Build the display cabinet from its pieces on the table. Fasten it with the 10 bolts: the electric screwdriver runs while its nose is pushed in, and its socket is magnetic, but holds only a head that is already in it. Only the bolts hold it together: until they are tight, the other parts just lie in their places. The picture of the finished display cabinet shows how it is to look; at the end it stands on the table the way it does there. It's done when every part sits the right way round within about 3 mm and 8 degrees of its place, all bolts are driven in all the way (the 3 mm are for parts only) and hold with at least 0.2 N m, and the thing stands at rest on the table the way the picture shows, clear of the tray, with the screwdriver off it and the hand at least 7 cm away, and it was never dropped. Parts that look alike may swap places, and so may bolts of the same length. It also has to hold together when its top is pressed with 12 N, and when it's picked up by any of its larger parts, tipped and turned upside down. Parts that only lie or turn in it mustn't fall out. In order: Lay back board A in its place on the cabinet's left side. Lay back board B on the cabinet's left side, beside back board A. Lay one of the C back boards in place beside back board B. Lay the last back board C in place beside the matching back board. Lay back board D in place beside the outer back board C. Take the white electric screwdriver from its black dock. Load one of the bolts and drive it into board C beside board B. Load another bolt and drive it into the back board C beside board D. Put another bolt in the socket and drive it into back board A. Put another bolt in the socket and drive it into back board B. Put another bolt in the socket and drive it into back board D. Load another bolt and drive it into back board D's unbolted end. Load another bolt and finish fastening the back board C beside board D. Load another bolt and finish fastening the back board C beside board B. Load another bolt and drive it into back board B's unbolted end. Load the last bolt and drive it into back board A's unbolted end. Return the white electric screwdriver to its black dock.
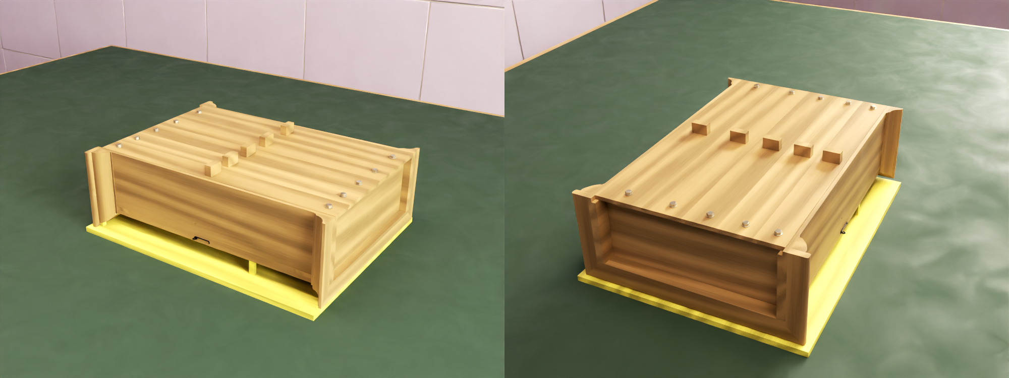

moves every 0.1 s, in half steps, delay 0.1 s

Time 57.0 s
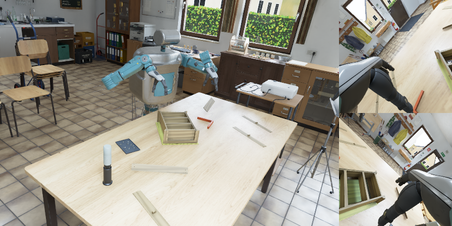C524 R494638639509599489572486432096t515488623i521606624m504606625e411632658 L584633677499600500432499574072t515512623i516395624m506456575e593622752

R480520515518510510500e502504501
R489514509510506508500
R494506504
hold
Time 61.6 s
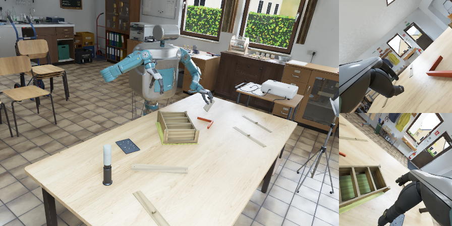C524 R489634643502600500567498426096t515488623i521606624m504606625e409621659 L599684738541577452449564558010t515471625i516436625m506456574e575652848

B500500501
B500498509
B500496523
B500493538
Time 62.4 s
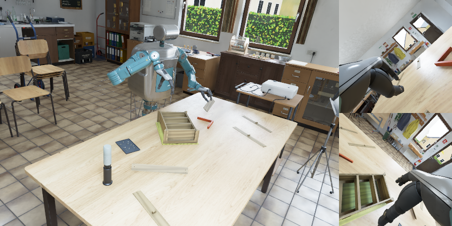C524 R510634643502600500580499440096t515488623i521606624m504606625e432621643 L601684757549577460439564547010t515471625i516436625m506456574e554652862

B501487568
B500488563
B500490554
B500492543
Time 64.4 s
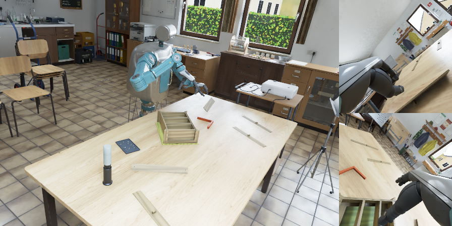C524 R541634652502600501593498464096t515488623i521606624m504606625e463621631 L597684786559577475428564528010t515471625i516436625m506456574e526652874

L500530500
L500542500
L502550501
L502544501
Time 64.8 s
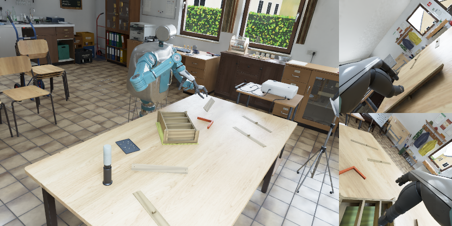C524 R541634652502600501593498464096t515488623i521606624m504606625e463621631 L597692787559577476428564528010t515471625i516436625m506456574e523656871

L500530500
L498516499
hold
hold
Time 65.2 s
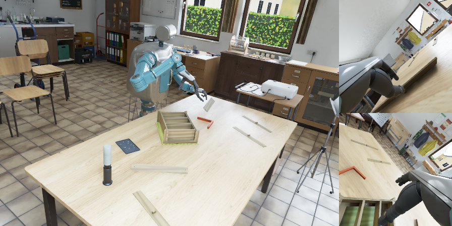C524 R542634652502600501593498465096t515488623i521606624m504606625e463621631 L597697786559577475428564528010t515471625i516436625m506456574e521658870

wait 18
L504502501
L513506500502498501500
L521512499
L525518495e513510485
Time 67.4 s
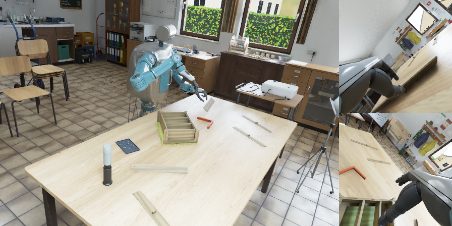C524 R541634652502600501593498464096t515488623i521606624m504606625e463621631 L598698787559577477428563528010t515471625i516436625m506456574e522659869

L524520491
L520518490
L515516492
L513510494
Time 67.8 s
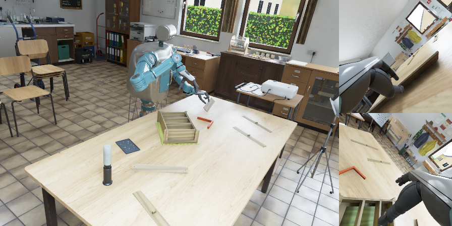C524 R542634652502600501593498464096t515488623i521606624m504606625e462621631 L603702785559577477428563528010t515471625i516436625m506456574e524661865

L508506496t500494500i500503500
L504500499i500504500
L504496499t500494500
L509492499t500494500i500504500
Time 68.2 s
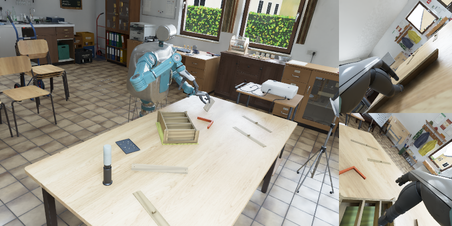C524 R541634652502600501593498465096t515488623i521606624m504606625e462621631 L605703784559578477428563528004t515466625i516439625m506456574e525662864

L509490499i500504500
Lt500495499i500504500
L507496498502500507500t500494499i501504500
L515490494509498524500t500495500i501504500
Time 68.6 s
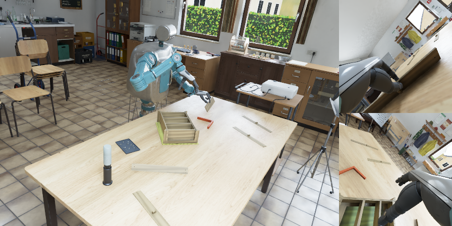C524 R541634652502600501593498465096t515488623i521606624m504606625e462621631 L606701784558578477427563528000t515461624i516443625m506456574e527661864

L522486490516498541500t500499500i500501500
L525488489519500551500t500496498i500506498m500500498
L524490491519502552500t501494497i501508497m500500497e595458485
L525494489519502552500m500500497
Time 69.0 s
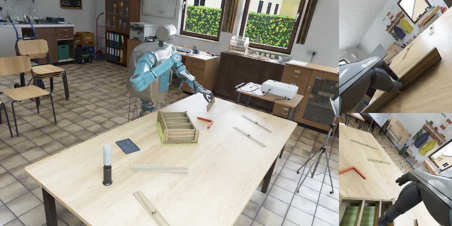C524 R542634652502600500593498464096t515488623i521606624m504606625e463621631 L610699782533594487412535533000t515460624i516444626m506456573e545654862

L527496490520500553500t501492497i502508497m500500497
L527496488520500555500i501508498m500500497
L530498487518500554500m500500497
L530500487519500552500m500500497
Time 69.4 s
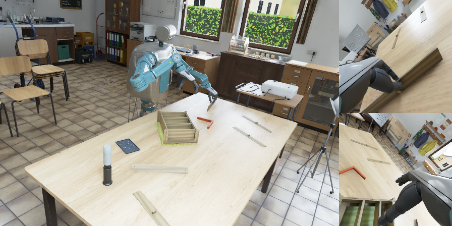C524 R541634652502600500593498464096t515488623i521606624m504606625e463621631 L614698781494600502407494535000t515459624i516445626m506456569e561649850

L529504488519500552500m500500497
L529508488519500552500m500500497
L525510487518500548500t500494498i501505498
L513508492510500528500t500498500i500501500m500500501
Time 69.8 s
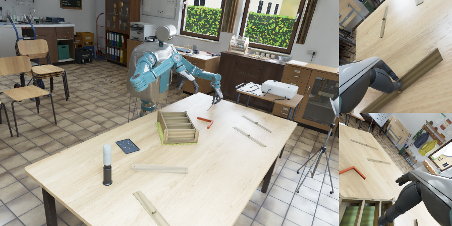C524 R542634652502600500593498464096t515488623i521606624m504606625e463621631 L619699779456589516417454532000t515460624i516445626m506456566e573644830

L503502499504500508500t500501500i500499500m500500502
Lt500501500i500499500
Lt500502500i500498500
Lt500502500
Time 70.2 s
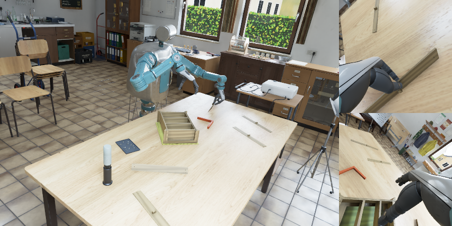C524 R541634652502600501593498465096t515488623i521606624m504606625e463621631 L619699778450584519421446530000t515461624i516444626m506456567e573644827

Lt500506500i499494500m500500502
Lt500505500i499496499
Lm500500502
Lm500500502
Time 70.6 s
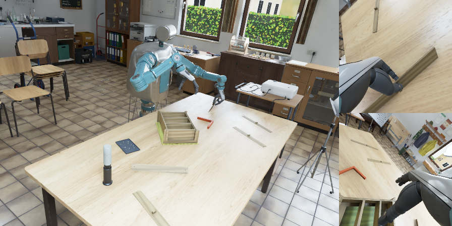C524 R541634652502600501593498465096t515488623i521606624m504606625e463621631 L620699778450584519421446530004t515466624i515439625m506456569e573644827

L503504499t500501500m500500502
L512514496m500500502
L521524492m500500502
L522526490m500500502
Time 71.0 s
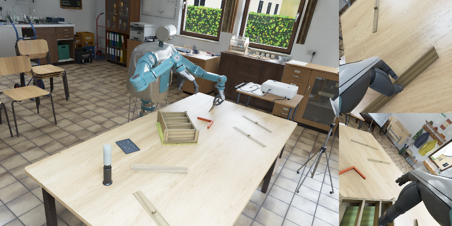C524 R541634652502600501593498464096t515488623i521606624m504606625e463621631 L621701778450584519421446530005t515467624i515439625m507456572e574644824

L517520493
L512512496m500500502
L510506495t500504500i500496500
L509498497
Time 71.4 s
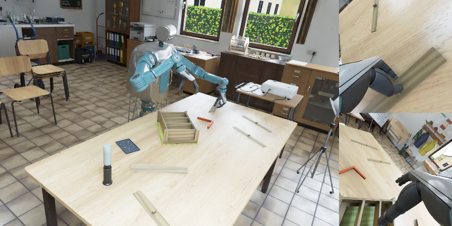C524 R541634652502600501593498464096t515488623i521606624m504606625e463621631 L625705776450584519421446530005t515468624i515438625m507456574e575643819

L505492497
L503480499
L499470502
L491464503
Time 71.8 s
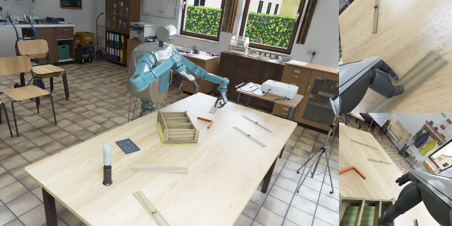C524 R542634652502600501593498465096t515488623i521606624m504606625e463621631 L626702776450584519421447530011t515471624i515435625m507456574e575642820

L485466506
L491478503
L497492501
hold
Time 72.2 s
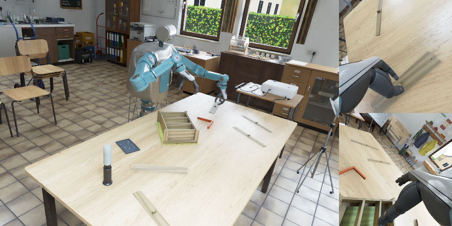C524 R541634652502600501593498465096t515488623i521606624m504606625e463621631 L624697777450585519421447530011t515471624i515435625m507456574e575641823

hold
hold
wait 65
L499490502
L500468506500498500500
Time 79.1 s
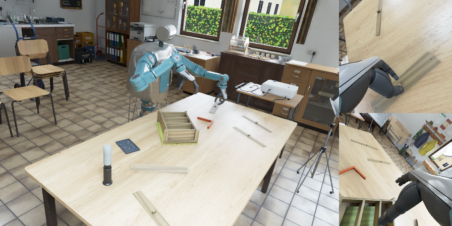C524 R542634652502600501593498464096t515488623i521606624m504606625e463621631 L624696777450584519421446530011t515471624i515435625m507456574e575641823

L503454522499488496500e504482533
L507460555497468491500
L508474585497450484500
L507484599498442480500
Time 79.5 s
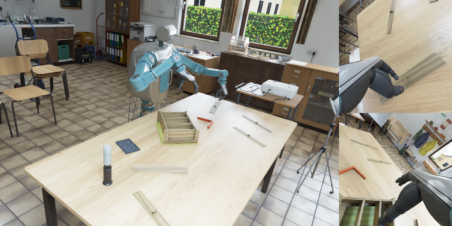C524 R542634652502600501593498465096t515488623i521606624m504606625e463621631 L625688787453588507413453513011t515471624i515435625m507456574e574640836

L509488602498440480500
L509492602500440481500
L507492601504440480500
L506492603508438482500
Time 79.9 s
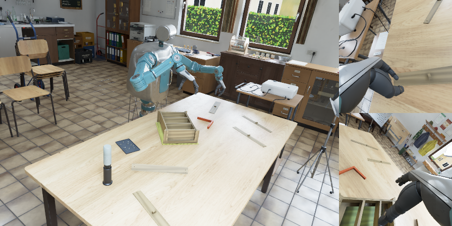C524 R542634652502600501593498465096t515488623i521606624m504606625e462621631 L628686808469594489410467472011t515471624i515435625m507456574e565639854

L504494602510438482500
L504494598512440483500
L505492594513440485500
L507494595515440486500
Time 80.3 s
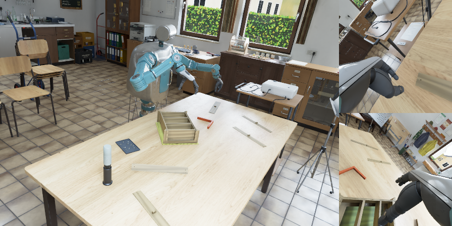C524 R541634652502600501593498465096t515488623i521606624m504606625e463621631 L630684830487598487429481432011t515471624i515435625m507456574e560637863

L507496595517440487500e496490511
L507496595518438489500
L507494587520442492500
L505496573516450495500
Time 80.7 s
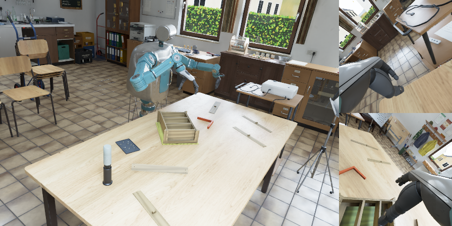C524 R541634652502600501593498464096t515488623i521606624m504606625e463621631 L632683850500600497466497406011t515471624i515435625m507456574e560636864

L506498559514460496500
L507500544511470497500
L503500528508482501500
L502500513504492501500
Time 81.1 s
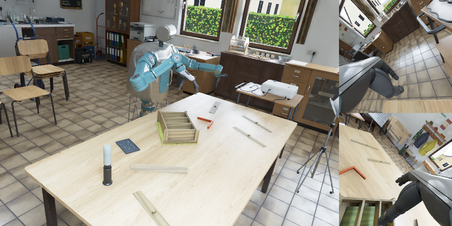C524 R542634652502600501593498464096t515488623i521606624m504606625e463621631 L633683861501600505489505401011t515471624i515435625m507456574e562636861

hold
hold
hold
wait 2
B499493495
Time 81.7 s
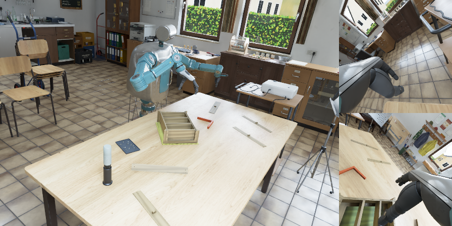C524 R542634652502600501593498465096t515488623i521606624m504606625e463621631 L633683861501600505490505401011t515471624i515435625m507456574e563636860

B497481485
B495468475
B493456467
B491448461
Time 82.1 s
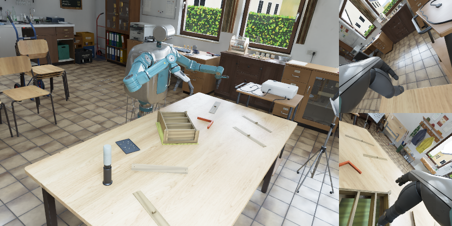C524 R527634636502600500591498458096t515488623i521606624m504606625e446621620 L633683838501600505483505402011t515471624i515435625m507456574e562636842

B490444457
B490443456
B490447459
B491454464
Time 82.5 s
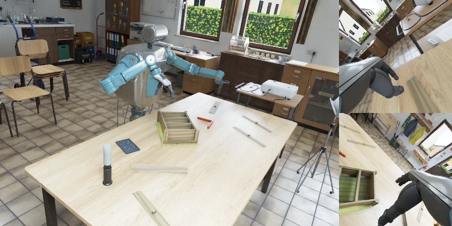C524 R495634608502600500584498446096t515488623i521606624m504606625e413621604 L627683794502600505470506405011t515471624i515435625m507456574e558637808

B494464472
B497477482
B499491492
hold
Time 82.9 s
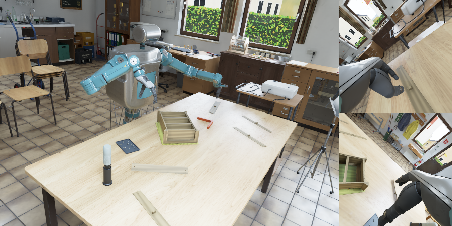C524 R479634597502600500581498441096t515488623i521606624m504606625e397621598 L622683774502600505464506407011t515471624i515435625m507456574e554637792

hold
hold
hold
hold
